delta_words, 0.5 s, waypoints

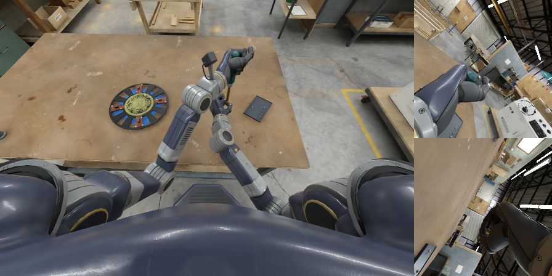R 92 482 423, 64 21 74, -76 0 65, 0, tips 18 41 107, 19 53 108, 6 45 62, -10 43 56, -22 42 51. L 153 284 423, 98 1 19, 18 8 -98, 0, tips 35 -65 102, 20 -41 66, 5 -39 66, -9 -34 62, -22 -32 59. Base. Head 0 64. Camera 1349, 0 90 44, 100 0 0

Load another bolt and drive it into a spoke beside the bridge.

R left 1 up 3 near 1 ccw 5t503515491i503486490m500500500r500500500l500500500 L right 0 tipaway 0t500499500i501493490m500494489r499489493l499490490 B500500500 E499500
